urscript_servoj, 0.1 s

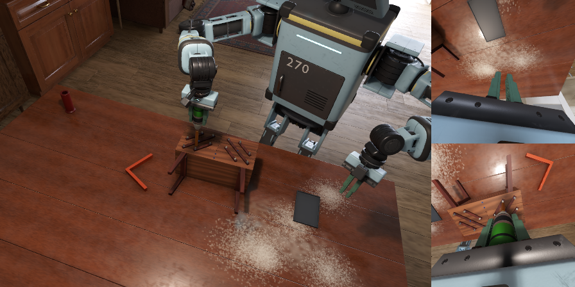R joints 91 34 -74 86 -97 101 30, 514 -201 304, 0 -1 -100, 35 -94 1, 37. L joints 104 74 -104 127 -109 67 -133, 406 328 252, 34 -5 -94, 17 98 1, 12. Torso joints 512. Base. Camera 1143 270 1019, -59 -36 -73, -60 79 9
servoj([1.5855, 0.5962, -1.2970, 1.5079, -1.7003, 1.7572, 0.5286]) # right
rq_move(169) # right
servoj([1.8110, 1.2908, -1.8202, 2.2093, -1.9094, 1.1711, -2.3241]) # left
rq_move(227) # left
set_torso([0.512])
set_base([0.000, 0.000, 0.0000])

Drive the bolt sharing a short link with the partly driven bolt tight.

servoj([1.5815, 0.5858, -1.3011, 1.4909, -1.7079, 1.7491, 0.5211]) # right
rq_move(255) # right
servoj([1.8107, 1.2919, -1.8204, 2.2109, -1.9107, 1.1707, -2.3232]) # left
